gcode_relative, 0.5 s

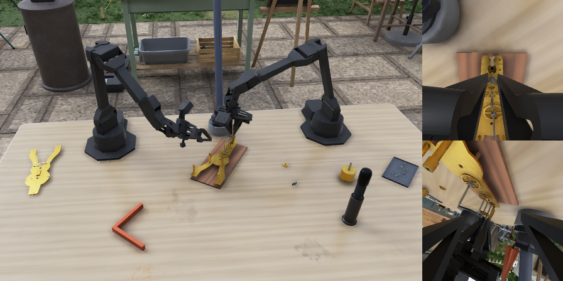R 171 -83 90, -24 79 -56, -75 -52 -41, 66. L 129 37 75, -1 2 -100, 58 81 1, 11. Camera 1282 -183 918, -79 9 -60, 11 99 0

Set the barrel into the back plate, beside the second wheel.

T1 G91 G1 X-0.2 Y-0.2 Z-0.3 A-0.1 B0.1 C0.0 S66.0
T2 G91 G1 X-0.1 Y1.1 Z18.6 A0.2 B0.1 C-0.1 S10.9
